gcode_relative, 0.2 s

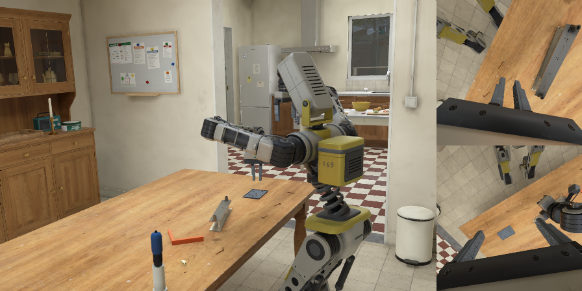R 310 -145 1223, 0 0 -100, 0 100 0, 110. L 347 23 956, 0 0 -100, 82 58 0, 18. Base. Camera -894 1416 1481, 72 -67 -19, -69 -73 -4

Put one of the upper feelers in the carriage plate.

T2 G91 G1 X-5.7 Y-13.7 Z-43.8 A0.3 B0.2 C-7.9 S18.1
